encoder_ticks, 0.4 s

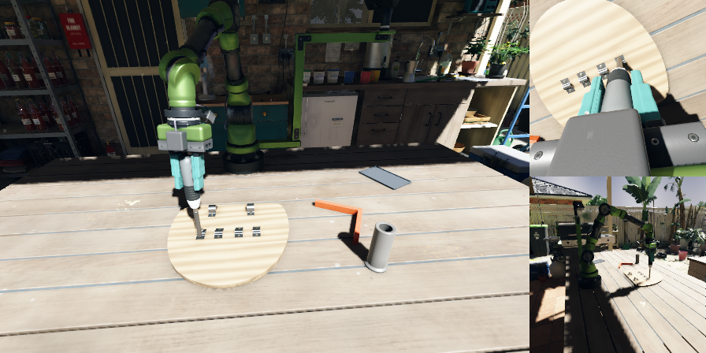R joints 8 19 -6 98 -14 62 -18, 440 -104 170, 17 -4 -98, -23 -97 0, 32. Camera 906 29 422, -88 5 -47, 7 100 -2
2143,2262,1979,3166,1883,2757,1839,32

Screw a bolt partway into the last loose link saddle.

2144,2269,1979,3165,1885,2755,1840,0
